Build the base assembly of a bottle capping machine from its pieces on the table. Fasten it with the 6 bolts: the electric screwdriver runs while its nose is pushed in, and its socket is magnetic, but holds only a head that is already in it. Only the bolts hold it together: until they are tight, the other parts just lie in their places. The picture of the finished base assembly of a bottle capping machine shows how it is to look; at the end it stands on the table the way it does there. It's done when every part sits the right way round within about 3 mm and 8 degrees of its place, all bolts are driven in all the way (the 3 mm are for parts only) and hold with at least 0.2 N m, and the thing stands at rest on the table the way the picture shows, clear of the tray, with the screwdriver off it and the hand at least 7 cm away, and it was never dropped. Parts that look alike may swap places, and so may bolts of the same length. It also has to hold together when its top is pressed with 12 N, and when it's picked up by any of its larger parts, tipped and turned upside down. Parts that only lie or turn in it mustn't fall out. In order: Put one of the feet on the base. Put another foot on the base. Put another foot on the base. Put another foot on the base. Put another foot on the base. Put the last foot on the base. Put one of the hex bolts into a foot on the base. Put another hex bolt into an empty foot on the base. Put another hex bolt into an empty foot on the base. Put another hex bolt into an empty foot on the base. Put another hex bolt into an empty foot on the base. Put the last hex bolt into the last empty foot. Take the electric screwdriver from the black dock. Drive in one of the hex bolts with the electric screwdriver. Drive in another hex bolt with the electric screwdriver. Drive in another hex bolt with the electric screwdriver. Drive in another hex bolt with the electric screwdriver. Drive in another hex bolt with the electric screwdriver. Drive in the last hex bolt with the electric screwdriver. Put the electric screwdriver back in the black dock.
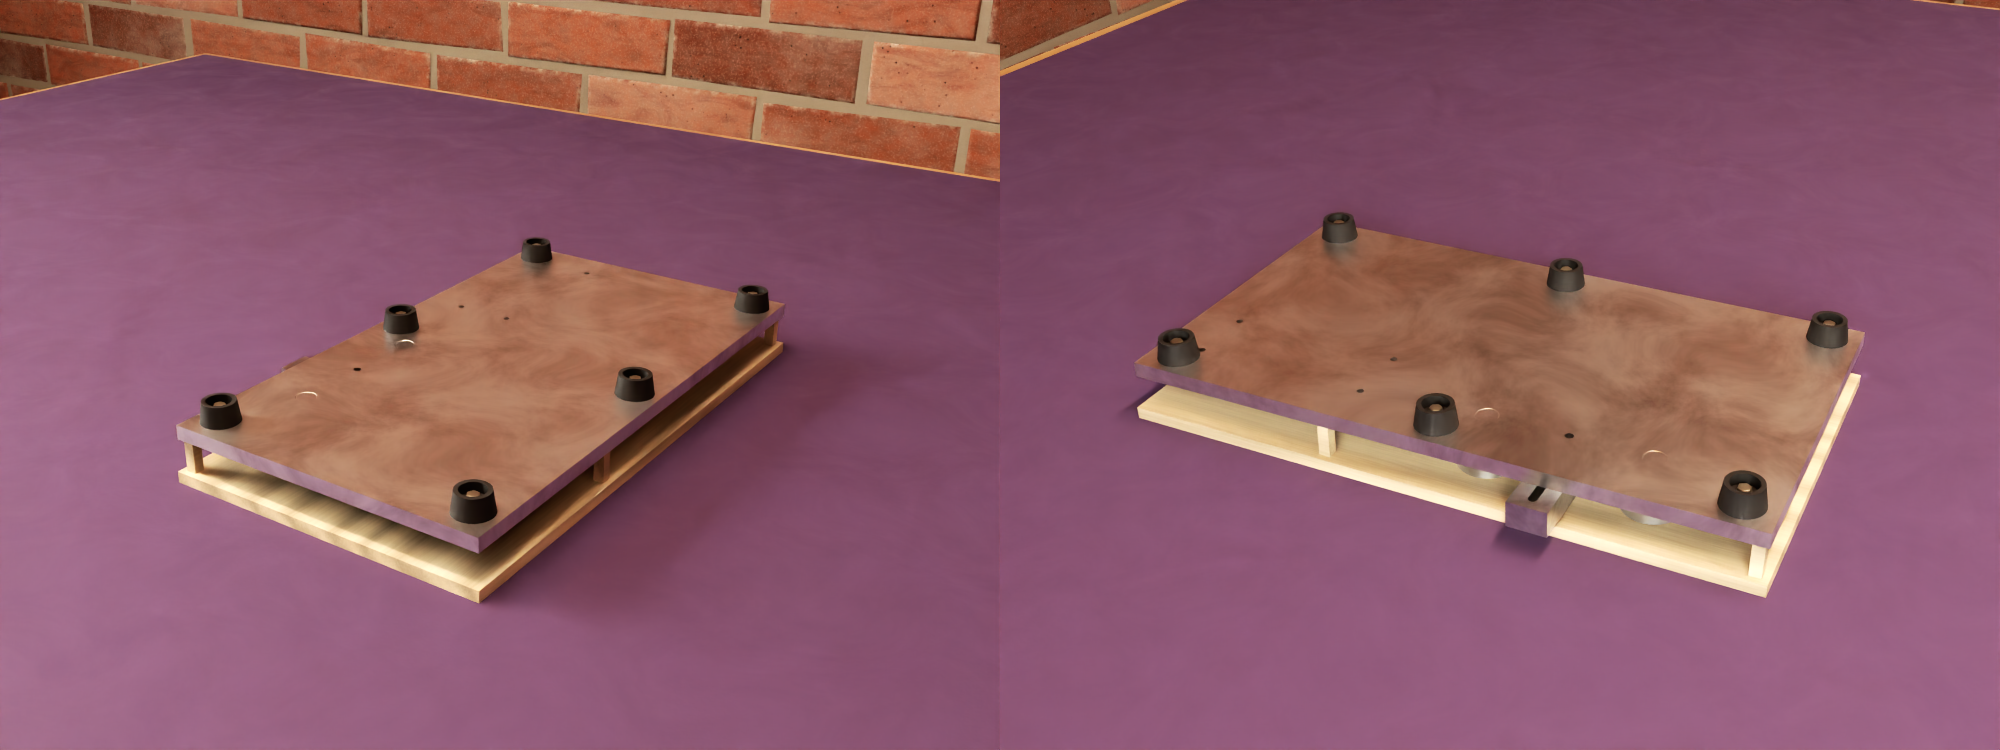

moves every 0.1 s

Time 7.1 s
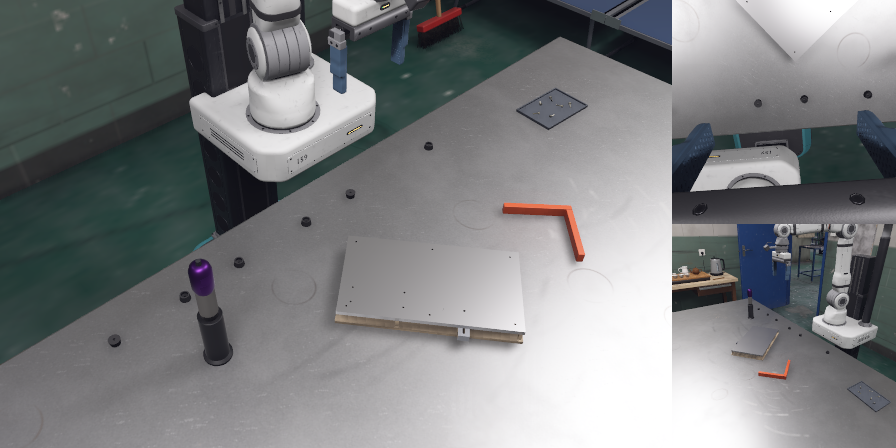C546 R518635460493600498426493433110e474573543

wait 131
R500499500
R500495500e500495500
R500487500e500487500
R500478500e500478500
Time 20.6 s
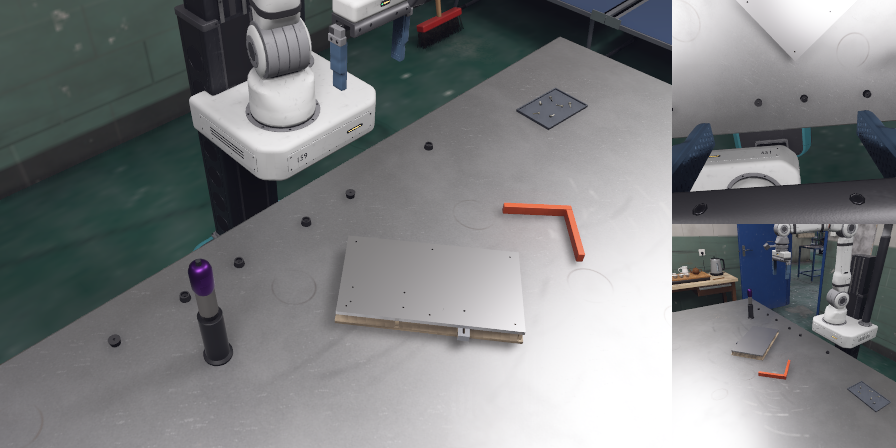C546 R518634460493600498426493433110e474571543

R500474500e500473500
R500475500e500473500
R500481500e500478500
R500489500
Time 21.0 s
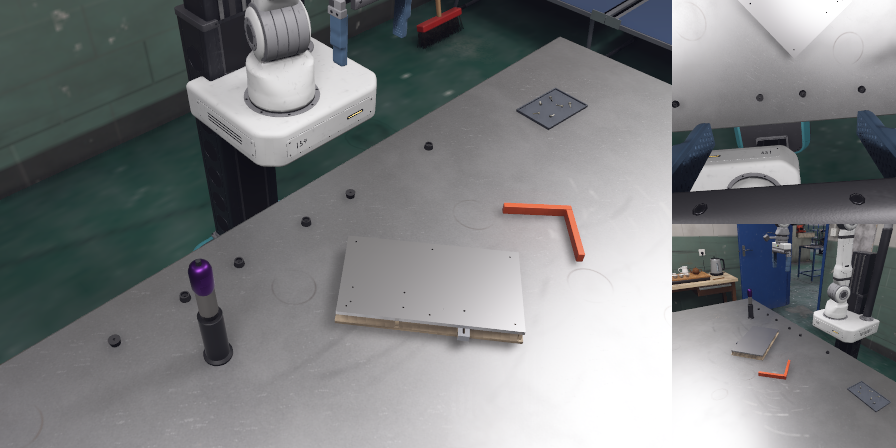C546 R518623460493600498426493433110e474561543

hold
hold
hold
hold
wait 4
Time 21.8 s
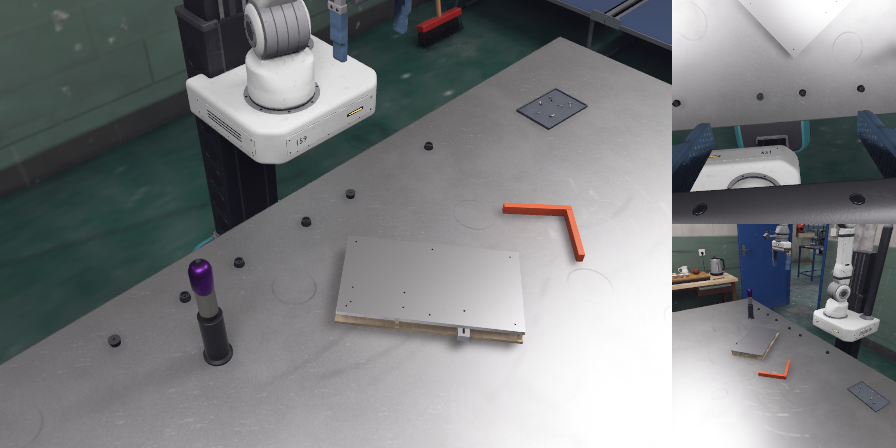C546 R518622460493600498426493433110e474560543

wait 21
B500500501
R502500501 B497500509
R507500504500498500500 B492500523
R515500510500495500500 B487500542
R523499516500493500500 B483500560
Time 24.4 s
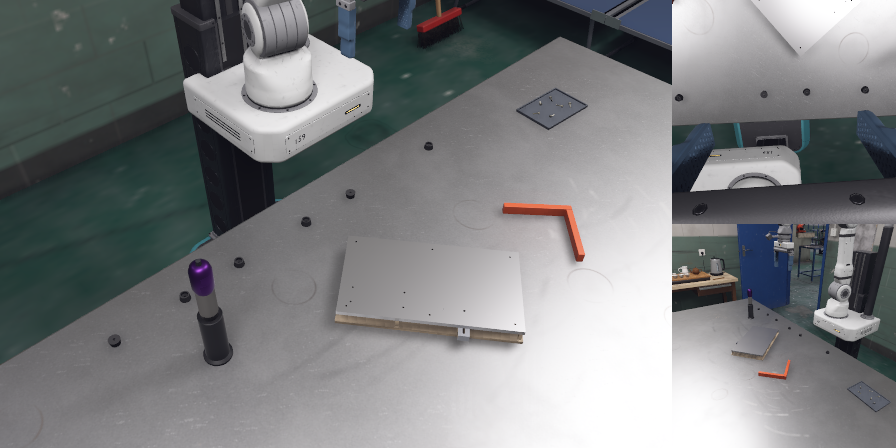C546 R521622465493600497430493429110e472560545

R528500518500492500500 B479499578
R527500521500491500500 B476499594
R523499522500492499500 B475499603
R520500520500493499500 B475499612
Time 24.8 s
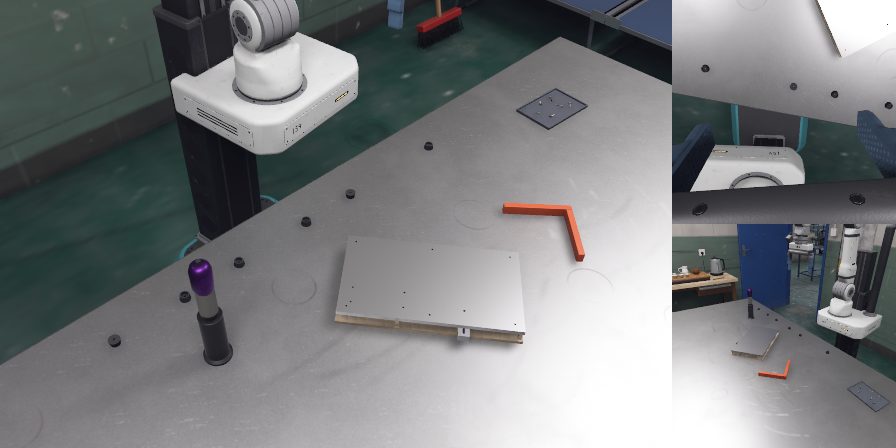C546 R536622491493600496451493413110e467560554

R516500516500495500500 B476498615
R506500509500497500500 B478498612
R501499503 B482500604
R500502494500501500500 B483497587
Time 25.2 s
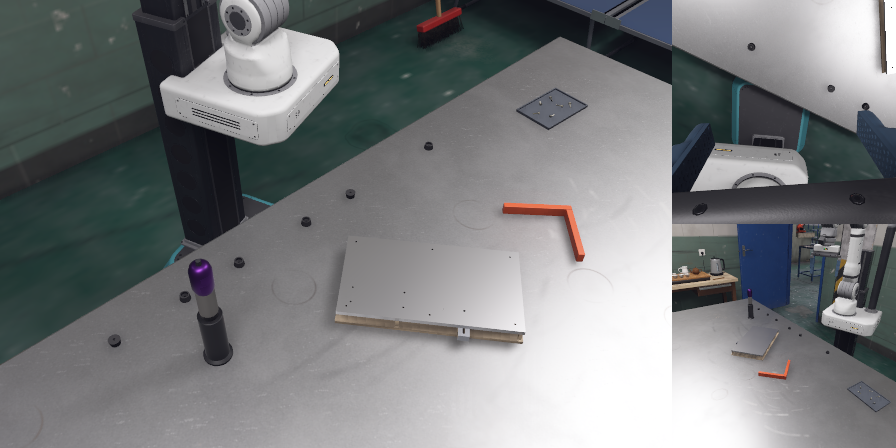C546 R546622521494600494475492403110e462560562

R487499479501505499500 B486497569
R484499471501508499500 B493500547
R488502469500509501500
R482500465500509500500
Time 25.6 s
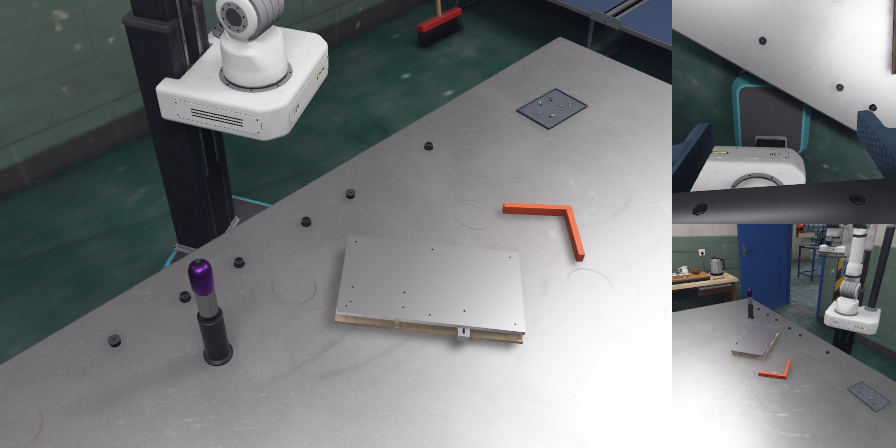C546 R543622523495600494477493403110e459560565

R483499471500508500500
R490500482500506500500
R493500488
R494500493499502500500
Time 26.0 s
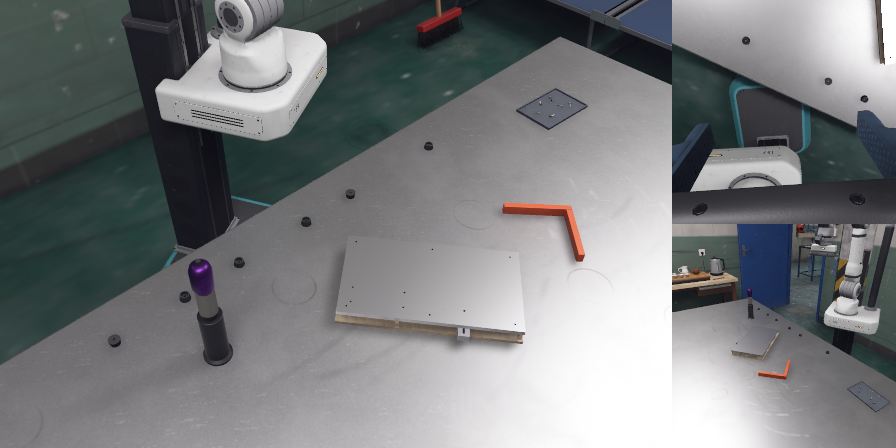C546 R539622515495600495470494405110e459560564

R497500497
R499500498
hold
hold
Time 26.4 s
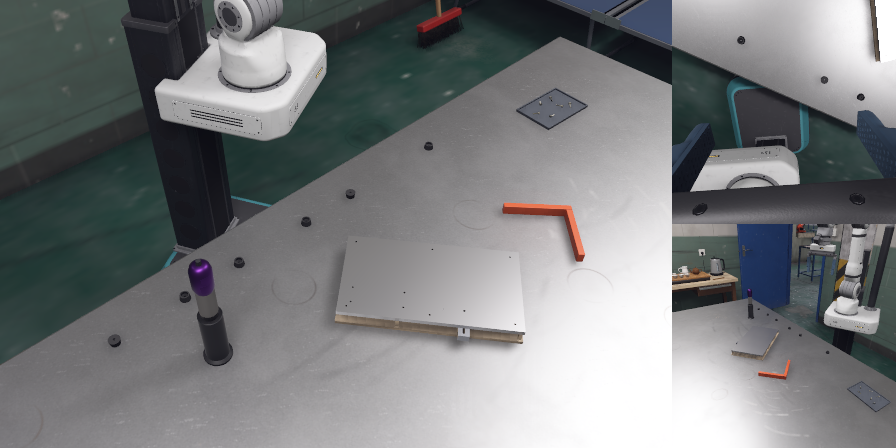C546 R538622514495600494469493405110e459560564

B500500500
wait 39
R500500500500500500460
R500503500500500500460
R500508500500500500460
